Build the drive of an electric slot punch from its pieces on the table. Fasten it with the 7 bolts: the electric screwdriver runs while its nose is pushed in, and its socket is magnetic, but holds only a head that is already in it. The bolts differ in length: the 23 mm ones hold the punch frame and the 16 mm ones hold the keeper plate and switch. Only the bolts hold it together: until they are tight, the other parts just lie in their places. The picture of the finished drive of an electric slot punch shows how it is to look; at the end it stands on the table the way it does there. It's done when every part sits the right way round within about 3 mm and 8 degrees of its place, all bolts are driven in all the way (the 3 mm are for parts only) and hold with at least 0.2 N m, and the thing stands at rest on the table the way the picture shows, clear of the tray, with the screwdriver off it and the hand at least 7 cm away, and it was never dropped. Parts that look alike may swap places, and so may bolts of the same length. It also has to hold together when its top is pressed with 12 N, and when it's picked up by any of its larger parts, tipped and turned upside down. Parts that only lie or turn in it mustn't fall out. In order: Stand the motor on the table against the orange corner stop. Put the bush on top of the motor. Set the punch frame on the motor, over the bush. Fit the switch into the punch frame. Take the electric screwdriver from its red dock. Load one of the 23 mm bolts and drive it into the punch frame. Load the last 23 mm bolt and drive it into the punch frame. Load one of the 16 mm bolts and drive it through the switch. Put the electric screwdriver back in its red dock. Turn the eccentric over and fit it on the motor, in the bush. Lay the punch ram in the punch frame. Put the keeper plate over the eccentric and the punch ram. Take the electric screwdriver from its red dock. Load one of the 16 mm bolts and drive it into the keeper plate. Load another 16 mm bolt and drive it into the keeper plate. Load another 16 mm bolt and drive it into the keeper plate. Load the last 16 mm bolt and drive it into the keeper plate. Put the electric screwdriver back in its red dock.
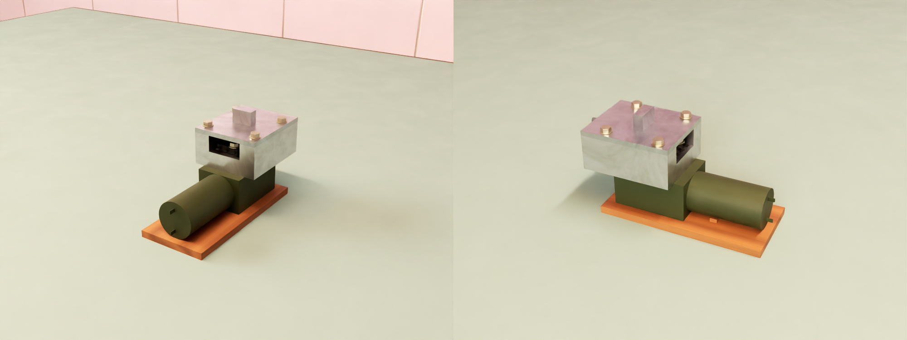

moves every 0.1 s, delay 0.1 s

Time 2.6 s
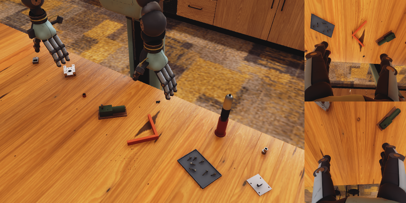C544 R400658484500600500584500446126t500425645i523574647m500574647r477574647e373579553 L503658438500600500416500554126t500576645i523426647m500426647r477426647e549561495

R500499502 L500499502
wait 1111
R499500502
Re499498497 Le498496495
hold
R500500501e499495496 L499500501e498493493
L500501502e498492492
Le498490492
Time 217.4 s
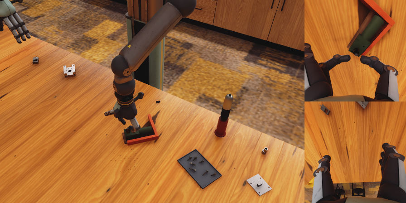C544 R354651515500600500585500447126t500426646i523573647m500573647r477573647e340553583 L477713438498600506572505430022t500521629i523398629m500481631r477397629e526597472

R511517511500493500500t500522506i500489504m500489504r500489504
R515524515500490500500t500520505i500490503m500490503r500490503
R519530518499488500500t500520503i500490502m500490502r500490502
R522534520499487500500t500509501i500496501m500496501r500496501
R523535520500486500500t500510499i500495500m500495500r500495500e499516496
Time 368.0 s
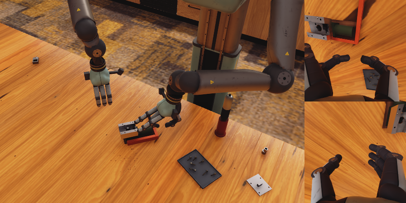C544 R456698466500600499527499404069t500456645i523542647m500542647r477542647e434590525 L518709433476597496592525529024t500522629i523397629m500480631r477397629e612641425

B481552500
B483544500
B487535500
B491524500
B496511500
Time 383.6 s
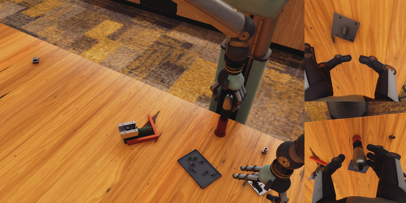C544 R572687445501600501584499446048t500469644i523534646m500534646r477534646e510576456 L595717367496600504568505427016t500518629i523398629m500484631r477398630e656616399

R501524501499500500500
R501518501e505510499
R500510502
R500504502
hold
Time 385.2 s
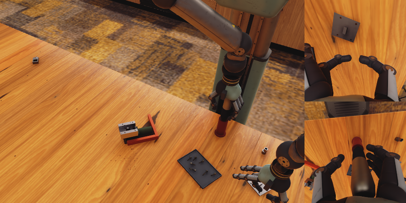C544 R573697445501600500584499446055t500463645i523535646m500536646r477535647e512582455 L595717367496600504568505427016t500518629i523398629m500484631r477398630e655616399

R500504501
R499505502
R500499502
hold
hold
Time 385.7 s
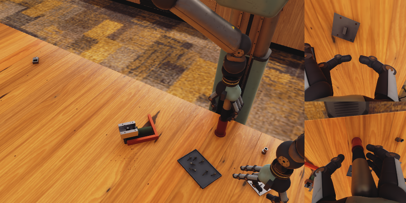C544 R573697445502600500584498446055t500463645i523535646m500536646r477535647e512583456 L595717367496600504568505427016t500518629i523398629m500484631r477398630e655616399

hold
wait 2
R499500501
hold
Rm500501500
hold
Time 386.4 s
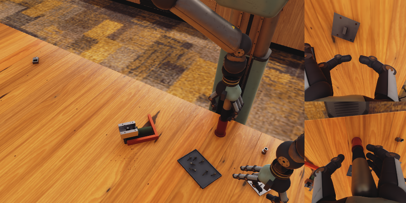C544 R573697445502600500584499446056t500463645i523535646m500536646r477535647e512583456 L595717367496600504568505427016t500518629i523398629m500484631r477398630e655616399

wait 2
R500501502t500503500i500497500r500497500
Rt500505500i500495500r500495500
hold
Rt500505500i500495500r500495500
Rt500505500i500495500r500495500
Rt500505500i500495500r500495500
Rt500505500i500495500r500495500
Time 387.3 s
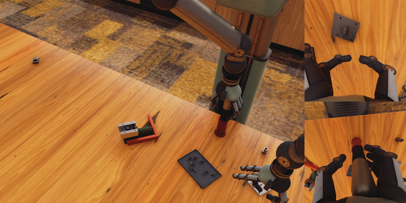C544 R573697445502600500584498446050t500468645i523529647m500536646r477529647e512583456 L595717367496600504568505427016t500518629i523398629m500484631r477398630e655616399

Rt500505500i500495500r500495500
Rt500505500i500495500r500495500
Rt500505500i500495500r500495500
Rt500505500i500495500r500495500
Rt500505500i500495500r500495500
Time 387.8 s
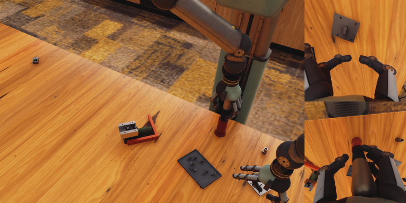C544 R573697445502600500584498446043t500475645i523522647m500536646r477522647e512583456 L595717367496600504568505427016t500518629i523398629m500484631r477398630e655616399

Rt500505500i500495500r500495500
Rt500505500i500495500r500495500
Rt500505500i500495500r500495500
Rt500505500i500495500r500495500
Rt500505500i500495500r500495500
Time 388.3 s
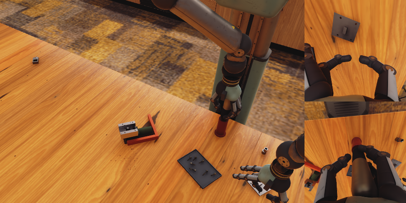C544 R573697445502600500584498446037t500482645i523515647m500536646r477515647e512583456 L595717367496600504568505427016t500518629i523398629m500484631r477398630e655616399

Rt500505500i500495500r500495500
Rt500505500i500494500r500495500
Rt500499500i500494500r500495500
Ri500494499r500494499
Rt500504498i500497499m500498500r500498499
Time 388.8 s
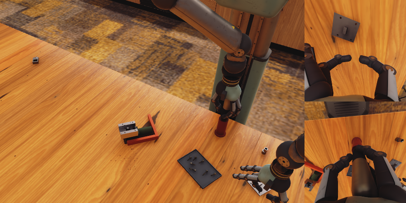C544 R573697445502600500584499446034t500485645i523509647m500536646r477509647e512583456 L595717367496600504568505427016t500518629i523398629m500484631r477398630e655616399

Rt500514494i500495497m500493499r500496498
Rt500523489i500491495m500488498r500493496
Rt500525488i500489495m500488498r500491496
Rt500523488
Rt500522488i500495499m500489498r500496499
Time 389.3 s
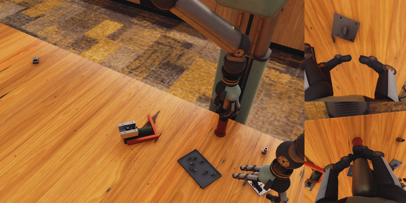C544 R572698446501600500584499446026t500489644i523501643m500533646r477500643e513583456 L595717367497600504568505427016t500518629i523398629m500484631r477398630e655616399

Rt500522488i500499500m500487498r500499500
Rr500501501
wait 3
R502498500m500487497
R502496500
R501490500i500500501
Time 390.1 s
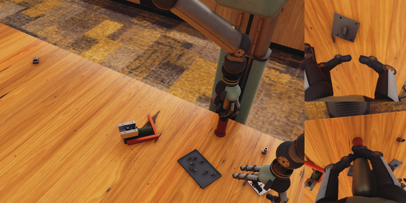C544 R572697446501600500584500446026t500489644i523501644m500533646r477500644e513583455 L595717367496600504568505427016t500518629i523398629m500484631r477398630e655616399

R501483500
R501475500t500522488i500498500m500485497r500499500
R500470501i500496498m500483496r500498499
R500466502
R500464502e495475502
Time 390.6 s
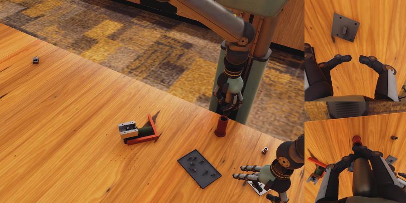C544 R573684446501600500584499446026t500491644i523501645m500534646r477501644e510574456 L595717367496600504568505427016t500518629i523398629m500484631r477398630e656616399

R500467502i500497499r500498500 Le497500500
R500473502i500498499r500499500e497481502
R500481501 Le499503499
R500487500t500521488m500482496r500498499
R500495502i500497499
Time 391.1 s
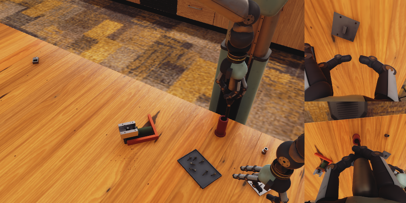C544 R573672446501600500584499446026t500491644i523502645m500535646r477501644e508566457 L595718367497600504568505427016t500518629i523398629m500484631r477398630e655616399

hold
Rm500481496r500499500
hold
hold
hold
hold
Ri500498499
hold
hold
hold
hold
Ri500498500
hold
hold
hold
Ri500497499
hold
Rr500499500
hold
Ri500498499
hold
hold
Rm500481495
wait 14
Rm500480495
hold
hold
Ri500499500
hold
hold
Ri500498499
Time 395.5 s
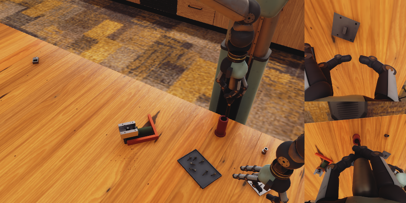C544 R573672446501600500584499446026t500492644i523503646m500535645r477501645e508565457 L595717367496600504568505427016t500518629i523398629m500484631r477398630e655616399

Rt500520489
Rr500499500
hold
hold
Rt500521488
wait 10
Rm500479494
hold
hold
Ri500498500
hold
hold
hold
R497498502 L498498503
R494498504 L494496505
R489497508e490495505 L488494509
R482496512 L481492514
R475495517 L472491519
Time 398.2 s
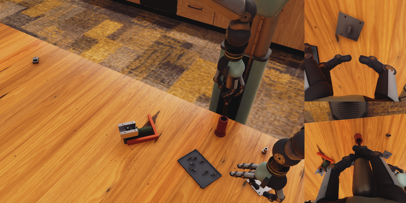C544 R568671448501600500584499446026t500492644i523503646m500535645r477501645e504564459 L590715370496600504568505427016t500518629i523398629m500484631r477398630e653616399

R469494522t500520489i500497499 L465491522
R465493524e468491521 L461493525
R464493524 L460498526
R464493524 L460503528
R464493523 L462508528
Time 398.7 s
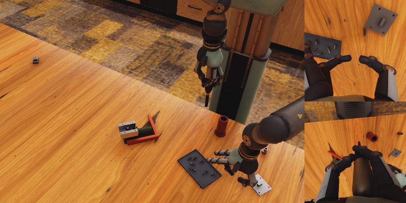C544 R549668460502600500584498446026t500492644i523502646m500535645r477501645e486560471 L569714383497600504568505427016t500518629i523398629m500484631r477398630e639619400

R465492522 L464512526
R466492524e470491536 L468516522
R470493524 L474517518
R475493519 L482515514
R482495514 L488512509
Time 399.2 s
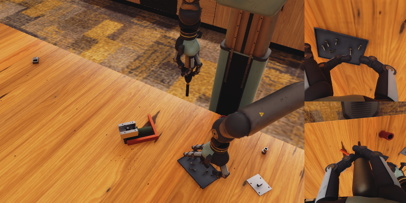C544 R532665472502600499584498446026t500492644i523502646m500535645r477501645e470557490 L553722394497600504568505427016t500518629i523398629m500484631r477398630e623624406

R489496508 L494508504
R495497504 L499504501
R499498501
hold
hold
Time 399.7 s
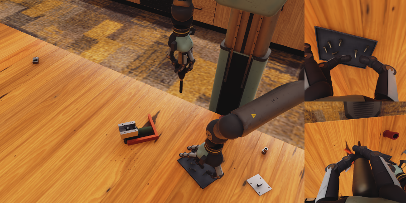C544 R528664474502600500584499446026t500492644i523502646m500535645r477501645e467556495 L551725394497600504568505427016t500518629i523398629m500484631r477398630e621625407

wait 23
Rr500499500
hold
Ri500497498
Rr500499499
hold
Ri500498499
hold
hold
hold
hold
hold
L501499501500499500500
L502501504500497500500
L503503506500495500500
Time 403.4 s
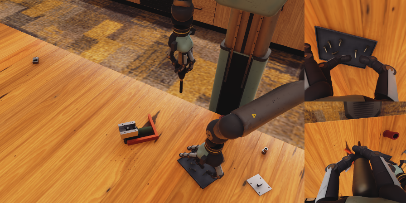C544 R528664474502600500584499446026t500492644i523502645m500535645r477501645e467556494 L552725395497600504570505428016t500518629i523398629m500484631r477398630e621625407

L503504507500494500500
L503505506500495500500
L501504504500497500500
Ri500499500 L499503503
L497501503
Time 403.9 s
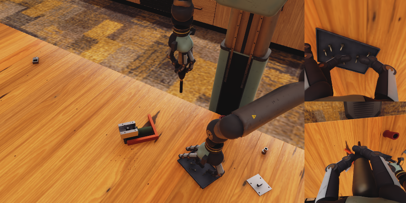C544 R528664474501600500584499446026t500492644i523502645m500535645r477501645e467556495 L552728397496600504575505434016t500518629i523398629m500484631r477398630e622627409

L497499504
Ri500498499 L498498504
L499497503
L500494500500502500500
L500491496500504500500
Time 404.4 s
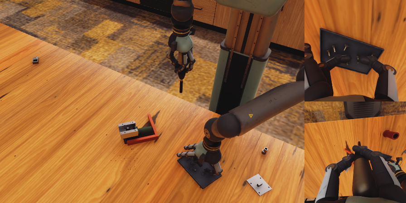C544 R528664474502600500584499446026t500492644i523502646m500535645r477501645e467556494 L551727398497600504574505433016t500518629i523398629m500484631r477398630e621627409

L500492494500505500500
L500494494500505500500
hold
L501498500
hold
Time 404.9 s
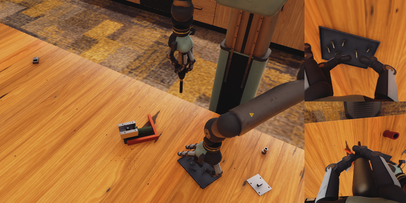C544 R528664474502600500584499446026t500492644i523502646m500535645r477501645e467556494 L550724396497600504569505428016t500518629i523398629m500484631r477398630e620625407

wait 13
Rr500500501
hold
hold
Rr500498499
hold
Ri500499500
hold
hold
Ri500498499r500500499
hold
hold
Rr500499500
hold
hold
hold
hold
hold
hold
hold
Lt500499500m500501500
L501500500t500499499m500502499
L501502500t500497498i500503503m500506497r500503502
L501504501499501500500t500495498i500506505m500508496r500506505
L501506502t500495498m500508496r500506505
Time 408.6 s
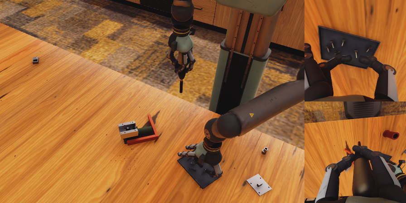C544 R528664474502600500584499446026t500492644i523502646m500535645r477502645e467556494 L550725396497600504569505428012t500516628i523399630m500487629r477399631e620626408

L501506501t500495498i500506505r500506505
L501504501t500501501i500501501m500496503r500501501
Lt500502502i500494495r500494495
L501500501
Lr500494495
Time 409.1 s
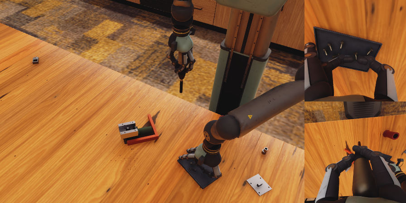C544 R528664474502600500584499446026t500492644i523502646m500535645r477502645e467556494 L550728396497600503569504428008t500514628i523401633m500488630r477402633e619626408

hold
hold
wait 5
L501501501
L501502500
L501502501
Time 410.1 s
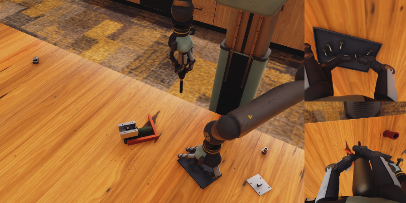C544 R528664474502600500584499446026t500492644i523502646m500535645r477502645e467556494 L550729396497600503569504428010t500515629i523398629m500487630r477397629e619626409

L500502500
L501502500
L501502501
L501499501
Lt500501501
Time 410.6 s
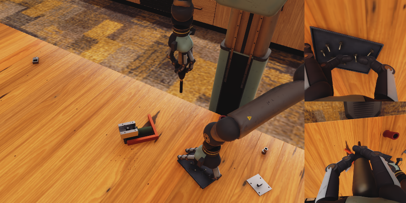C544 R528664474501600500584499446026t500492644i523502646m500535645r477502645e467556494 L550729396497600503569504428010t500514628i523398629m500487630r477397629e618627409

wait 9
Lt500496500m500503500
Ri500499500 Lt500495500m500504500
Lm500505500
Lt500496500m500505500
Ri500498499 Lt500496500m500505500
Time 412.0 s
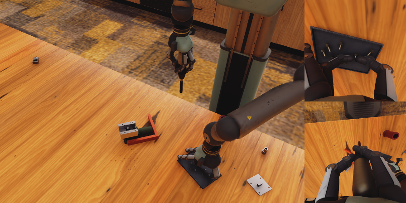C544 R528664474502600500584499446026t500492644i523503646m500535645r477502645e467556494 L550729396497600503569504428002t500511629i523398629m500491630r477397629e618627409

Rt500519490 Lm500504500
Lt500501500m500501500
Lt500499498i500502502m500505497r500502501
Lt500497498i500504503m500506497r500503502
Li500504504r500503502
